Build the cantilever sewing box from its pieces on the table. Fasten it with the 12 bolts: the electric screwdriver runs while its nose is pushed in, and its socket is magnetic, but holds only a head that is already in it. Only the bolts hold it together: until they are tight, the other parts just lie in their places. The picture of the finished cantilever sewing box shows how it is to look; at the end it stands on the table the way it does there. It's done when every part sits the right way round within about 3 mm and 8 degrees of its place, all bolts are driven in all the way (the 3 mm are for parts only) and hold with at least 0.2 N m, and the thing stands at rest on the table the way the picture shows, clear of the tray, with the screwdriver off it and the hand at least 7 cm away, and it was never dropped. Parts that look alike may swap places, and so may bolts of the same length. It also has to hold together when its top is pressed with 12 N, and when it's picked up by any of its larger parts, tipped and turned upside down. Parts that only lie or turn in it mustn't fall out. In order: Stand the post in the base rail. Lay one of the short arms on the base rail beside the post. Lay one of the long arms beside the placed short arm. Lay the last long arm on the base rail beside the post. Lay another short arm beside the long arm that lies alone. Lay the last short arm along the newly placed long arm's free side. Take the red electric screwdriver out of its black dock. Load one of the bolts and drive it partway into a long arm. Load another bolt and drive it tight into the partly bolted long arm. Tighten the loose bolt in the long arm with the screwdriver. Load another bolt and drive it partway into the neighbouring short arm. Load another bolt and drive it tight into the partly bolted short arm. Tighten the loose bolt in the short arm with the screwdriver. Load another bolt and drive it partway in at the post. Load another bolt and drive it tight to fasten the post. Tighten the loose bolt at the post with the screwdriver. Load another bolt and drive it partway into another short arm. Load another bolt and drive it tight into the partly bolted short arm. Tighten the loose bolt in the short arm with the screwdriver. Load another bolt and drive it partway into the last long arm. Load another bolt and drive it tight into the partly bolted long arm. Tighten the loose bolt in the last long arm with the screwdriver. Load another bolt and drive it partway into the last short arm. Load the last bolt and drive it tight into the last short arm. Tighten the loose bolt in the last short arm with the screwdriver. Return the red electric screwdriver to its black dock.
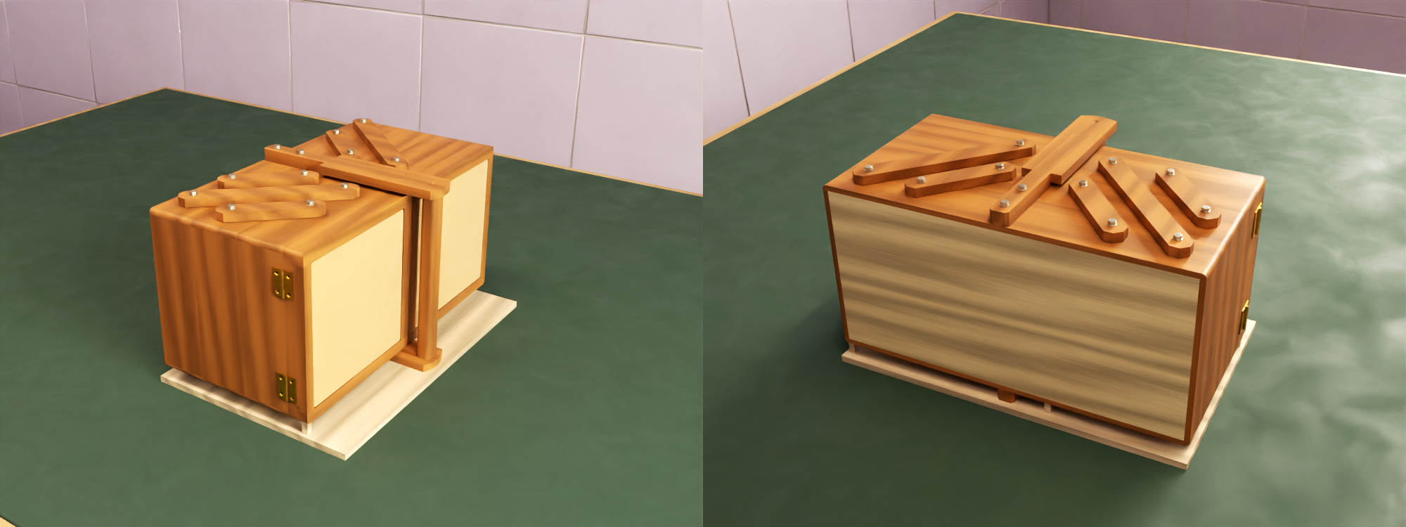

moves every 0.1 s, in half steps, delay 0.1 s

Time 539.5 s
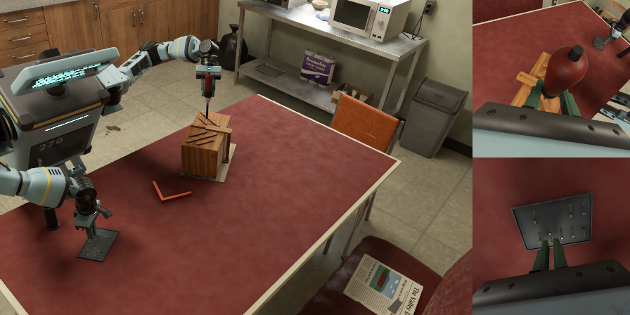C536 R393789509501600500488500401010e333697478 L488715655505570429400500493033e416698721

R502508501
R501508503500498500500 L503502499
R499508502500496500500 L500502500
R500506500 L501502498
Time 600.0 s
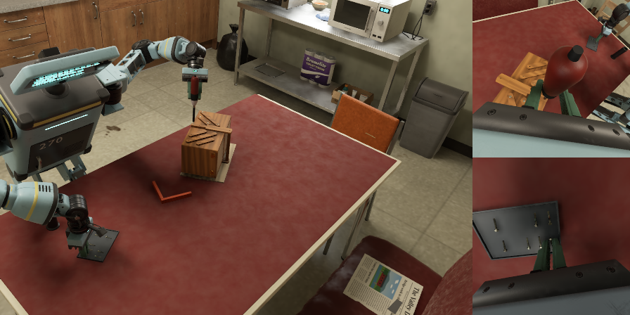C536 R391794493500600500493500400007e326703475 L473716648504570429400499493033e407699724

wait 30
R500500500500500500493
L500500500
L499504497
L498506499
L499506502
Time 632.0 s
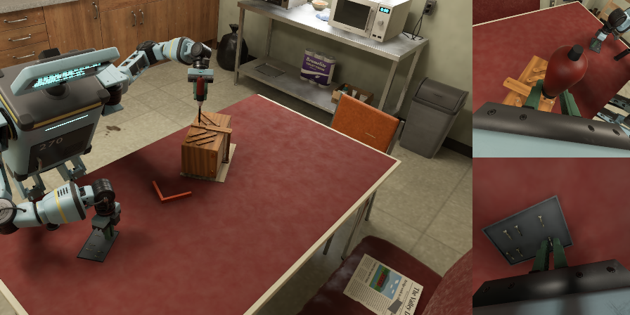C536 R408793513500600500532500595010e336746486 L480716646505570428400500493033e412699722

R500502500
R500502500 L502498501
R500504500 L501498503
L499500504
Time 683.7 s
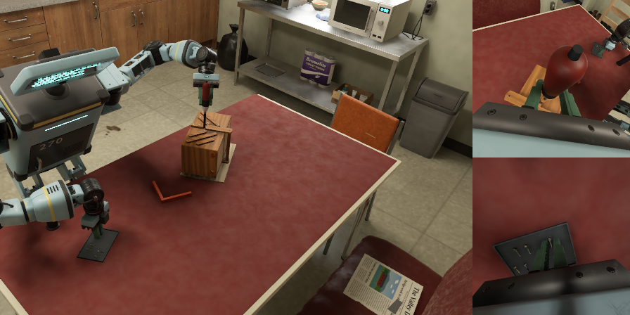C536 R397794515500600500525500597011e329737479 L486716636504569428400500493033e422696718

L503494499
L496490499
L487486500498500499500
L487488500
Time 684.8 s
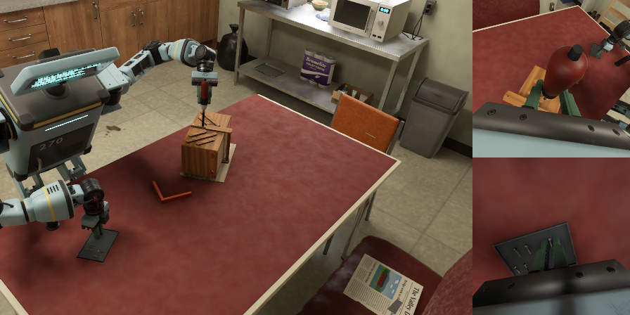C536 R397794515500600500525500597010e329737479 L484714636504569428400500493033e421696718

hold
hold
hold
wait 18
L502500501
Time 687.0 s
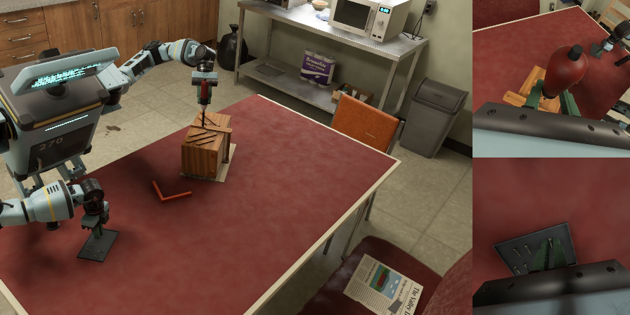C536 R397794515500600500525500597010e329737479 L484714636504569428400500493033e421696718

L506502500
L511504500
L508504501
L504502501
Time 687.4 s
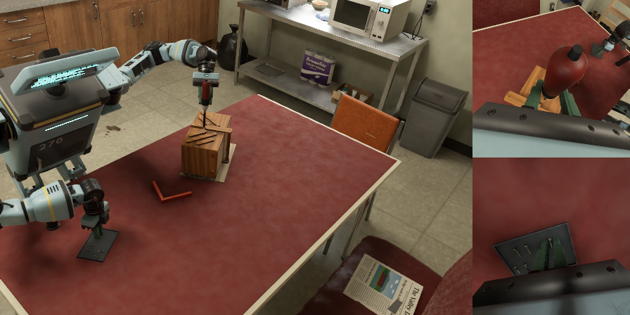C536 R397794515500600500525500597010e329737479 L486715636504569428400499494033e422696718

L500500500
hold
L497502501
L499502502
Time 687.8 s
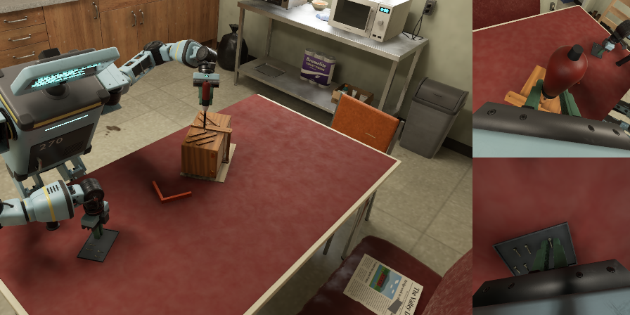C536 R397794515500600500525500597011e329737479 L486715636504569428400500493033e422696718

L501500503
hold
L499500502
L498500499
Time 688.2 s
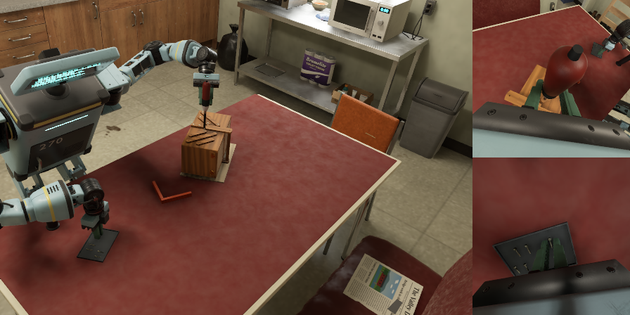C536 R397794515500600500525500597011e329737479 L486716637504569428400499493033e421696718

L497500497
hold
L501500496500500500500
L505500498
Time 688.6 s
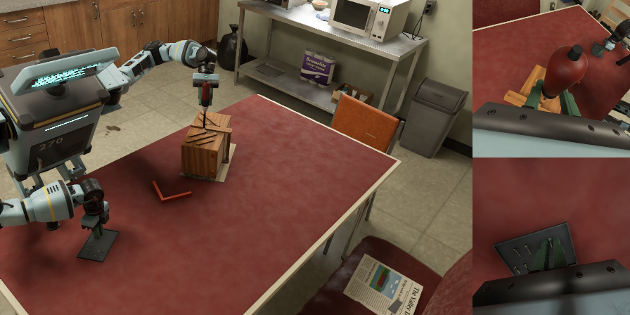C536 R397794515500600500525500597010e329737479 L486716636504569428400500493033e421696718

hold
L501498503
L500498504
hold
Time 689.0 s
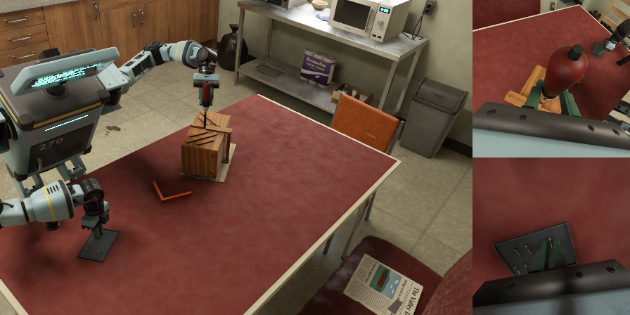C536 R397794515500600500525500597011e329737479 L486716636505569428400500493033e422696718

L498500499
hold
L499502497
hold
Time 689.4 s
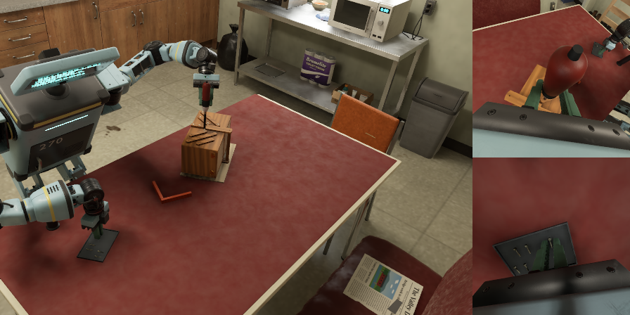C536 R397794515500600500525500597011e329737479 L486717637505569428400500493033e421696718

hold
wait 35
R500502500500500500490 L500500500
L500504500
L499506502
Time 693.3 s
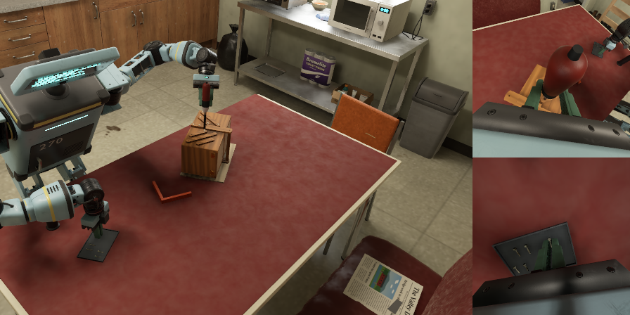C536 R397794515500600500525500597003e329737479 L486717636505569428400500493033e421696718

L497506501
L498506499
L498506499
R500494500 L501504498
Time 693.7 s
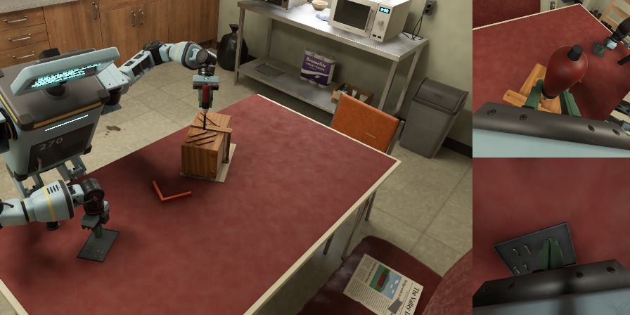C536 R397794515500600500525500597002e329737479 L486719636505569428400500493033e421696718

R499480502e503484497
R515462501493490495500 L501504496
R538450495483472487500 L499504497
R562450494471456481500 L498504499
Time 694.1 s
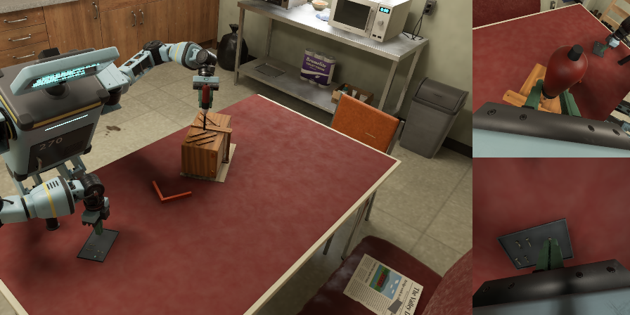C536 R399788515503600496519503598002e330734479 L486719636505569428400500493033e421696718

R579458495460442476500 L499502502
R586464498454436474500 L499502504
R588466503452434475500e544462519 L500502504
R584466510450432479500 L501502503
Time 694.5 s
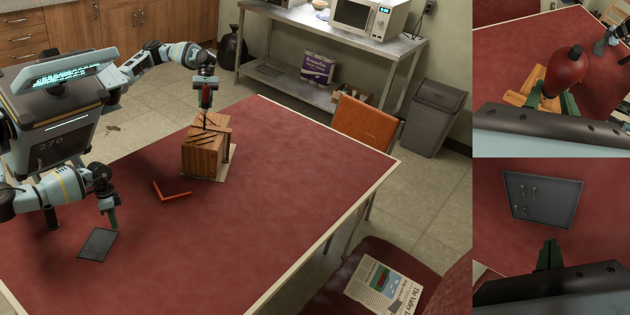C536 R417779514527592473479533592002e339727482 L486719637505569427400500493033e420696719

R580466515447434482500 L503502499
R578464521444436483500
R575460528442436484500e540460526 L501502496
R568458534441438486500 L501502498
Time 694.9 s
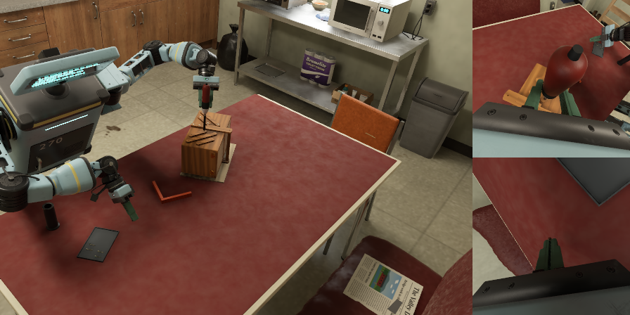C536 R434772518555573459448568552002e348719487 L486719636504569428400500493033e421696718

R562456540440442488500 L499504502
R557456547438442489500 L499504502
R550462553435444491500e532456534 L500508500
R543462557433446492500 L503508499
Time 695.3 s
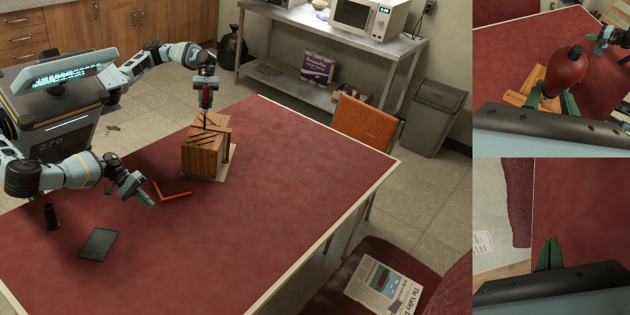C536 R447762527579548462445583489002e356710493 L486719637505569427400500493033e421697718

R535462556433450492500 L503508499
R529466558433452492500
R525472565431452491500e525456541
R521476568428452492500 L500508500
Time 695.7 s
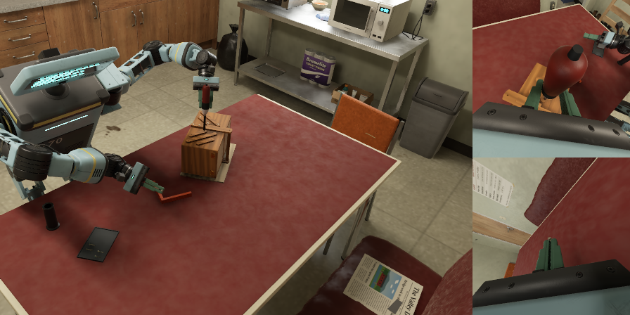C536 R455754540594525476466564431002e362701501 L486720636504569428400499493033e421697718

R513482567428456492500e518468537
R508480565431460491500e510480523
R503472561434462492500e501482509 L501508498
R503464544451472494500
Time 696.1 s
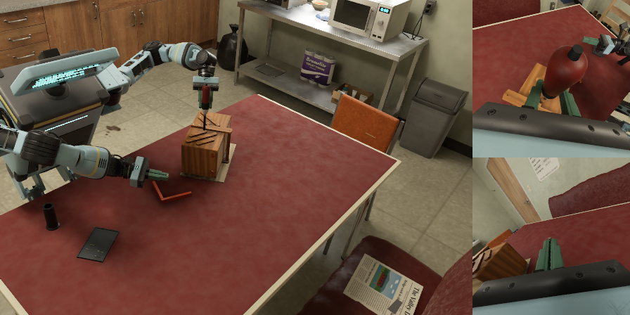C536 R457749555599512499497518402002e366694509 L486720637505569427400500493033e420697718

R503464520475486497500
R503476508492494499500
R502488501
L500508500
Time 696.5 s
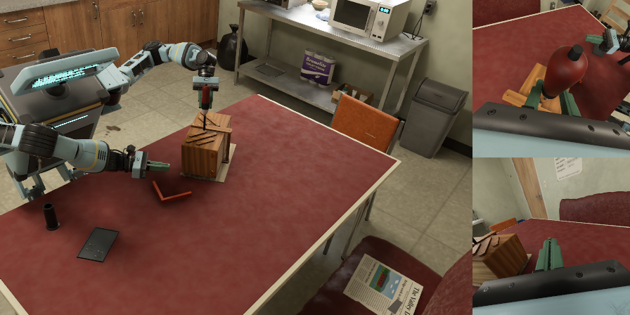C536 R457743560599510507507500400002e366688510 L486720637505569427400500493033e420697718

hold
L500504500
L501500498
L501500498
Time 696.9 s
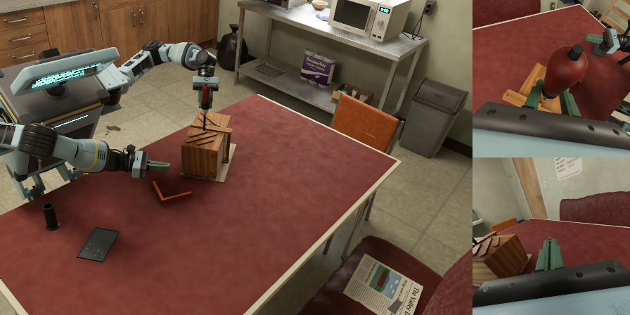C536 R457743560599510507507500400002e365687510 L486720637505569427400500493033e420697719

hold
hold
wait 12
L501498498
L503488499
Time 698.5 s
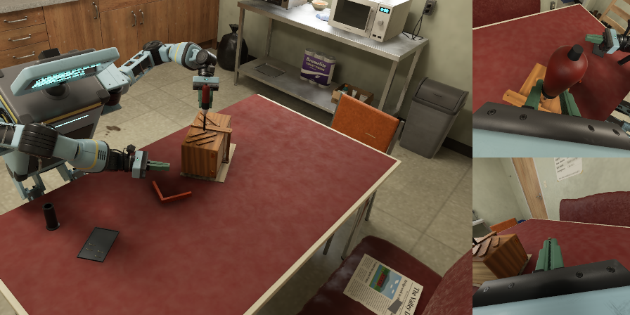C536 R457743559599510507507500400002e365687510 L486719636505569428400500493033e421697718

L502478501
R500500500 L497468501
L494464493
L495456479501502503500
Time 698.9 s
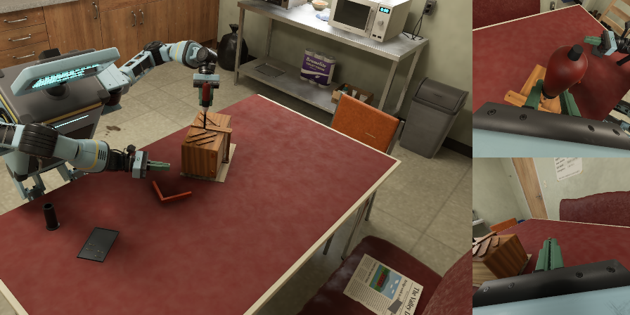C536 R458743559599510507507500400002e365687510 L486716636504569428400500494033e422696718

L492460454505506504500
L487472427508510507500
L484486411510510508500
L483494408509510505500
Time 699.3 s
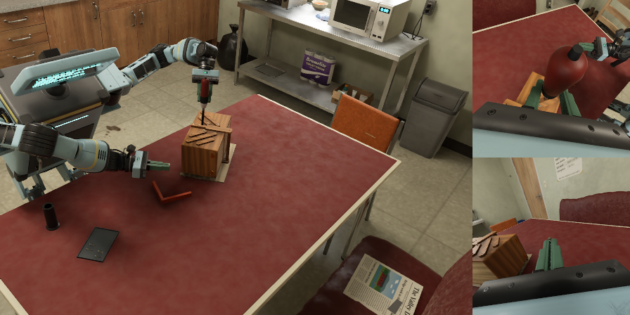C536 R458743560599510507507500400002e365687510 L484708627499572431400497498033e432699712

L480496407507508503500
L476494405506506500500e590570393
L472490404505504498500
L466488404505502498500
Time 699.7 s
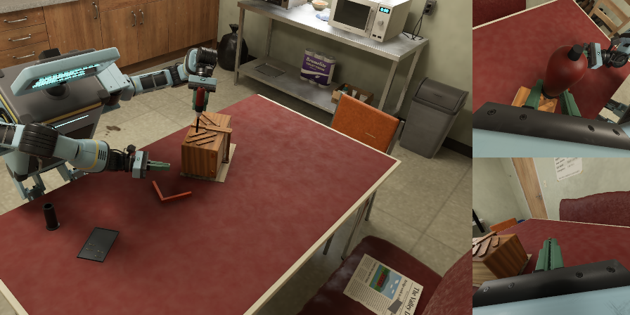C536 R458743560599510507507500400002e365687510 L480707607493577436400494503033e453714692

L464488409503500497500
L464486414500498496500
L465484416496496494500
L463484416494496493500
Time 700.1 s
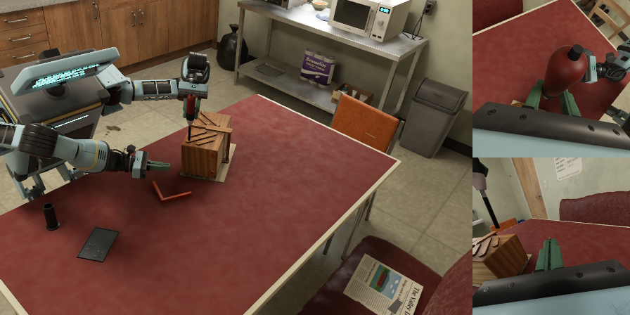C536 R458743559599510507507500400002e365687510 L473705586495578438400496503033e463718672

L460482414491494495500
L453482416488492498500
L451492426485490499500e507498453
L452510439485490499500
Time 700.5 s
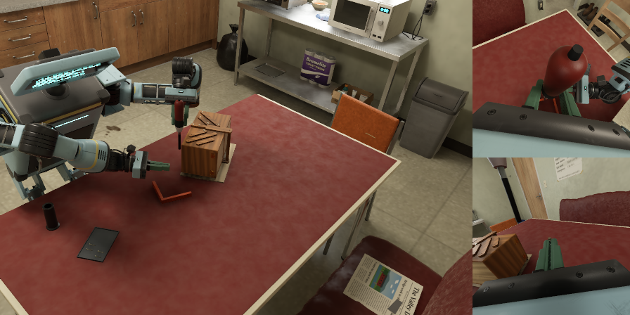C536 R458743559599510507507500400002e365687510 L464701567502575434400500498033e466717656

L464524461487494500500
L486530482
L500526496
L502512501
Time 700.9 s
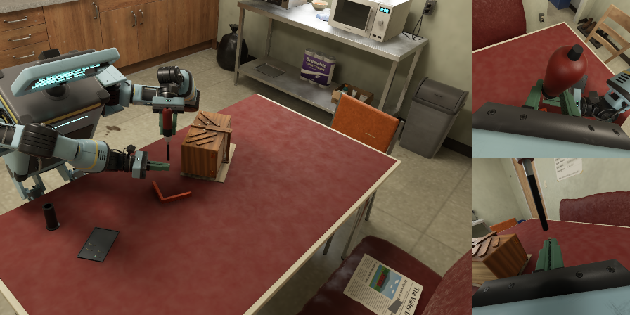C536 R458743559599510507507500400002e365687510 L456705558506569428400500493033e467720652

hold
hold
hold
hold
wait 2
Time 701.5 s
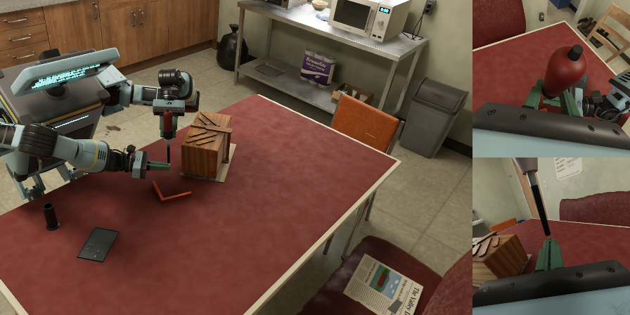C536 R458743559599510507507500400002e365687510 L457707558505569428400500493033e466721653

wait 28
R500498500
R500494500
R499490502
R497488501
R497488501
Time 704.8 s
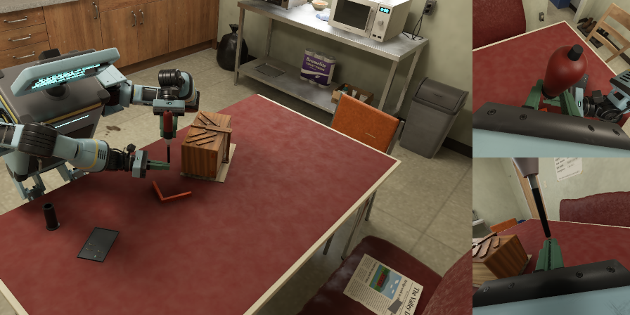C536 R458742560599510507507500400002e365687510 L457707558505569428400500493033e466721653

R499490502
R499488502
R500486500
R502486501
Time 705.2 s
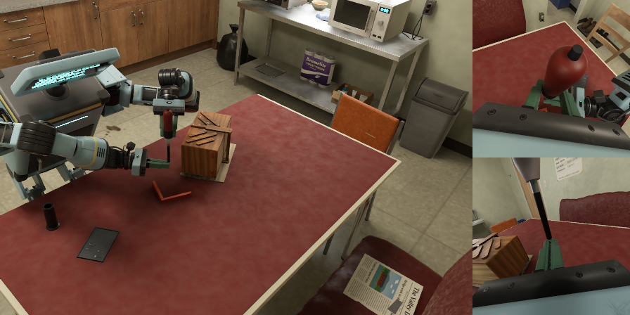C536 R457740560599511507507500400002e364685510 L457707558505569428400500493033e467721653

hold
R500492504
hold
R499496502
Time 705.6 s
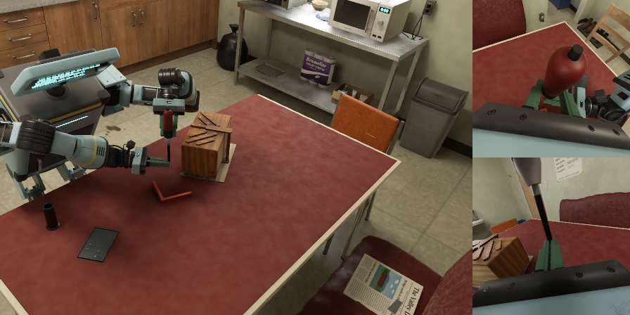C536 R457739560599511507507500400002e364684510 L457707558505569428400500493033e467721653

R501494498
R503494499
R503498499
R499502502
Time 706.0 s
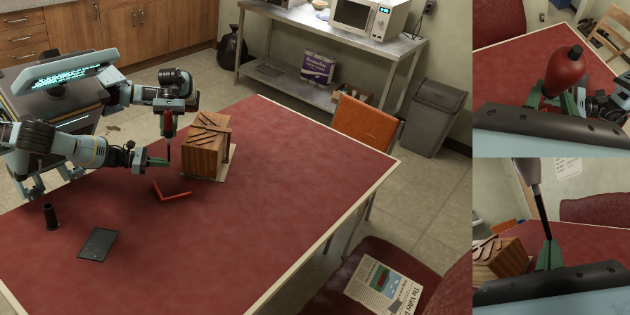C536 R458739560599511507507500400002e364684510 L457706558506569428400501493033e467721653

R499506502
R500506500
R498504499
R498502499
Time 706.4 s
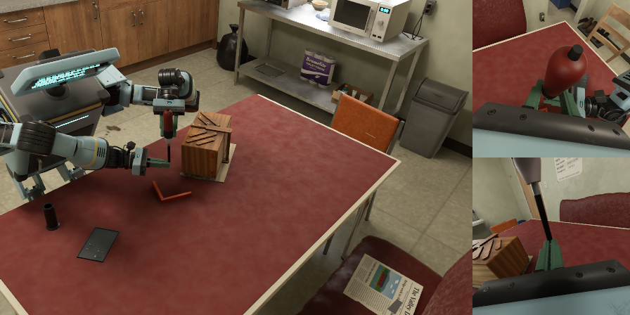C536 R458740560599510507507500400002e364685510 L457707558506569428400501493033e467721653

hold
hold
hold
hold
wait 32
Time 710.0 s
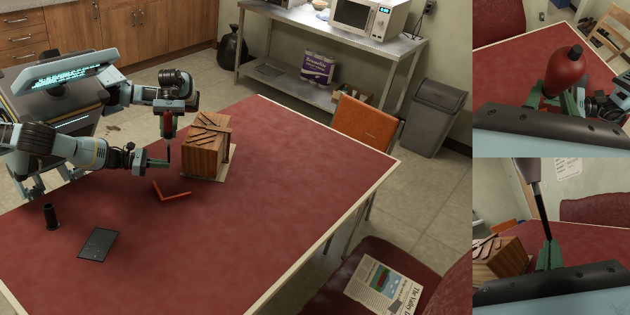C536 R457740560599510507507500400002e364686510 L457707558505569428400500493033e467721653

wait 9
R500500500500500500515
R500500500500500500509
hold
hold
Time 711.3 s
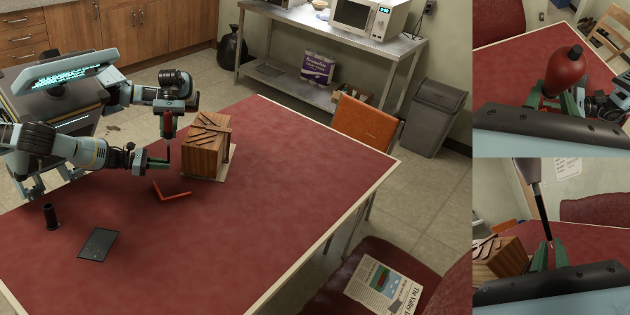C536 R457740560599510507507500400011e364686510 L457707558505569428400500493033e466721653

R494502500
R483506500
R471510485508506501500 L500492500
R466512455526520505500e482510468 L498480499
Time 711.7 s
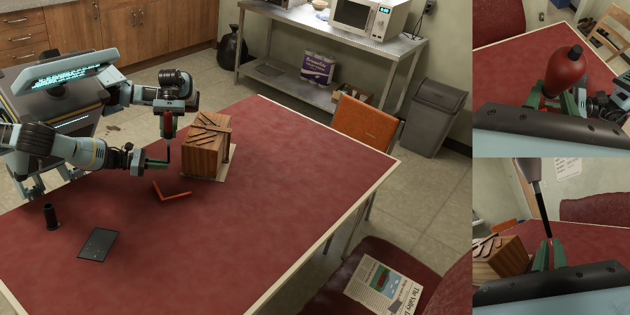C536 R455741559599510507507501400011e364686509 L457707558505569428400500493033e466721653

R471514425543534510500 L501466509
R478516404555544512500 L508454531
R483522393563550513500e465532446 L513454556
R483522397565552509500 L516462577
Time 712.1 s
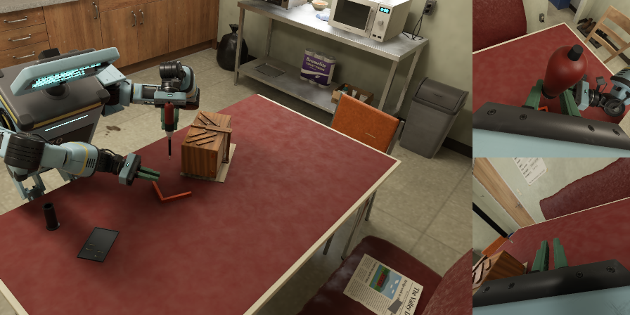C536 R449744542597520485478535409011e359690500 L458700562505569428400500493033e467718653

R479528402565554509500 L517476590
R475534403565556509500e469536463 L518486594
R471536408564558507500 L518494594
R466538414562560506500 L520500595
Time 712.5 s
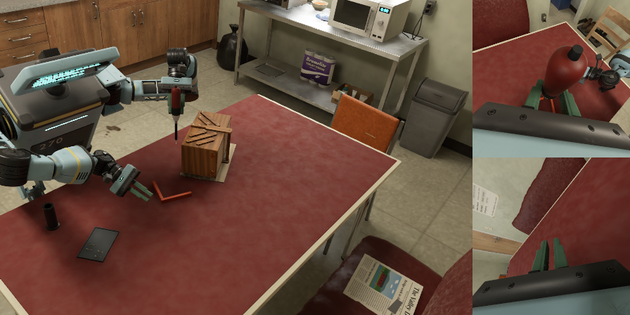C536 R444751520583540461445568452011e351698490 L462695582505569428400500493033e464716669

R462538424558558505500 L521504591
R459538438552556505500e475528480 L519506586
R458538448547552505500 L515506578e421452613
R459534461542548503500 L513508569e407432604
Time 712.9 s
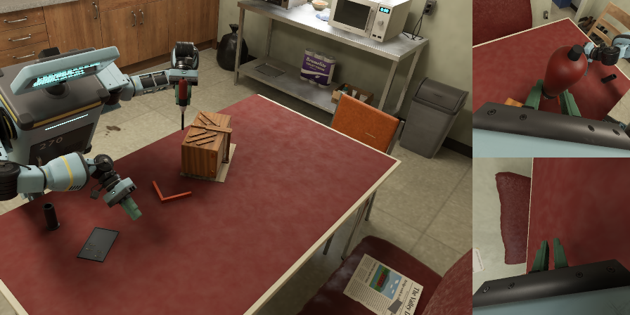C536 R436759504562562451434574511011e345706484 L466696601505569428400500493033e453713692

R459532467539544504500e482520487 L513514563e406434584
R460524470537542505500 L513512561
R453532472540552507500 L517522573
R448542478547562507500 L518536577500498500500
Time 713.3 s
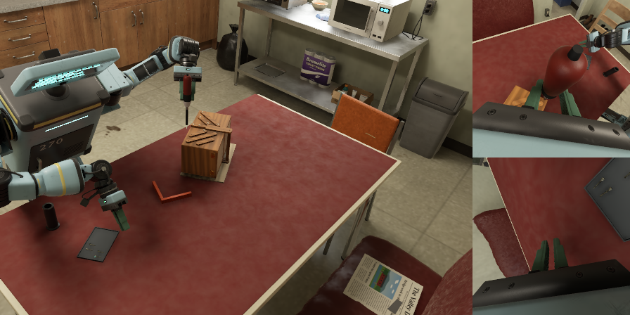C536 R427766497542578455444562554011e340711481 L469700615505569428400500493033e433699711

R444544483550568508500 L514546565
R443544491550568510500e478532492 L509552544
R445542498549568512500 L502546522
R447540506546570513500 L500536506
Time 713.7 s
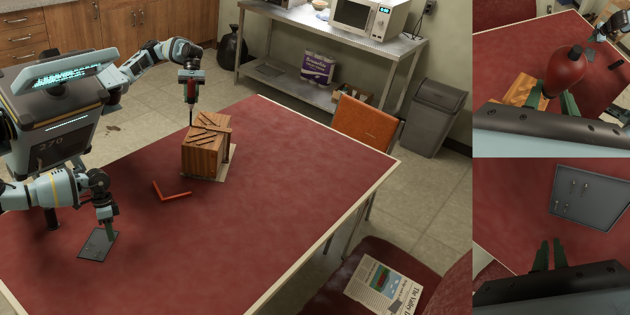C536 R414776494517594472479531593011e335718478 L472710627506569428400500493033e418696719

R449546511542566514500 L498520499
R459550512537556514500e480534497
R478546509524534509500
R496536505509512504500
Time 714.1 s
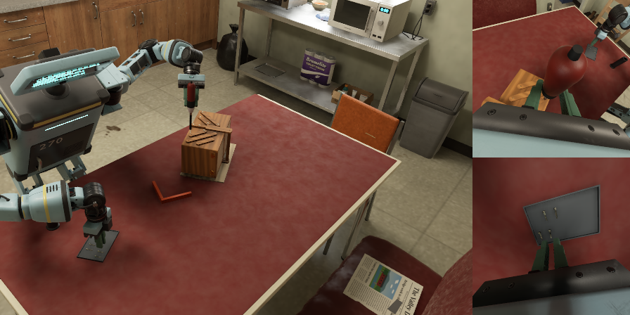C536 R405785496501600496519504598011e331726477 L471714627505569428400500493033e416696720

R500520504
R499508502
R500500500498500499500
hold
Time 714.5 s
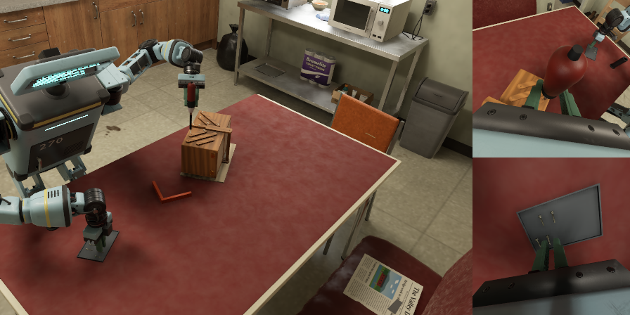C536 R405790497500600500525500597011e330729478 L471714628505569428400500493033e416696720

hold
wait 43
R501502498 L500500500
R500504496 L504502500
R500504496500498500500 L507504498
